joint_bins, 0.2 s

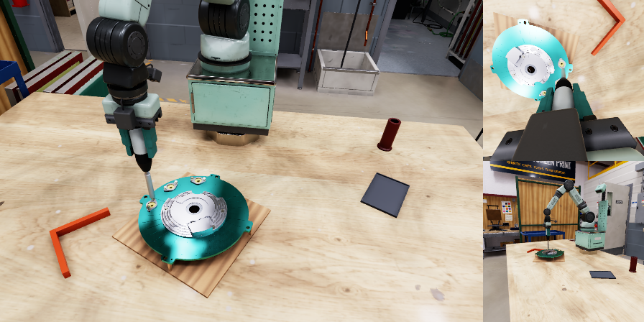R joints 15 31 -1 115 1 34 -15, 413 -148 205, -1 0 -100, -2 -100 0, 35. Camera 916 107 600, -78 -6 -62, -11 99 3

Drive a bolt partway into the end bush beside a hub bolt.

128 129 128 128 128 127 128 0
